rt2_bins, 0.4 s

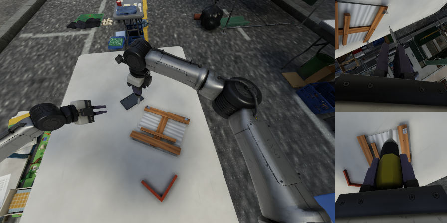R 560 128 275, 4 21 -98, 92 -39 -5, 32. L 475 302 227, 53 -54 -66, 81 10 57, 13. Base. Head 0 62. Camera 224 0 678, 47 0 -88, 0 -100 0

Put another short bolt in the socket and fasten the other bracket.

0 152 120 83 94 135 102 255 117 135 137 212 121 61 219 128 128 128 128 128
